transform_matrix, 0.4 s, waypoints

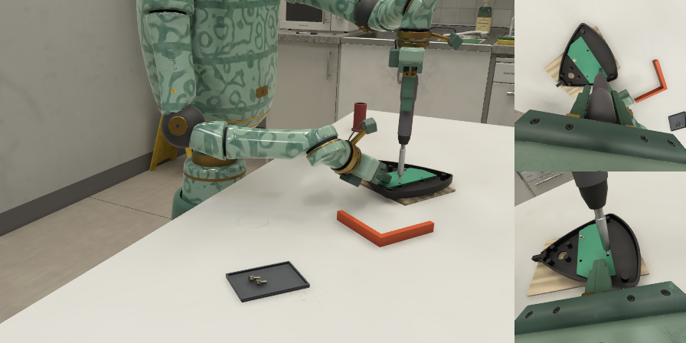R 491 -47 36, 44 75 -50, 86 -50 0, 0. L 520 -27 206, 0 -1 -100, 21 -98 1, 34. Base. Camera 777 -1150 455, -46 82 -34, 87 49 0
right matrix: 0.252 0.863 0.437 0.491 0.428 -0.505 0.750 -0.047 0.868 -0.002 -0.496 0.036; gripper: 0.000
left matrix: 0.977 0.214 -0.001 0.520 0.214 -0.977 -0.009 -0.027 -0.003 0.008 -1.000 0.206; gripper: 0.034
base: 0.000 0.000 0.000

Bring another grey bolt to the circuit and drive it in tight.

right matrix: 0.252 0.863 0.437 0.490 0.428 -0.505 0.750 -0.047 0.868 -0.002 -0.496 0.034
left matrix: 0.977 0.215 -0.001 0.518 0.215 -0.977 -0.008 -0.028 -0.003 0.008 -1.000 0.201; gripper: 0.024
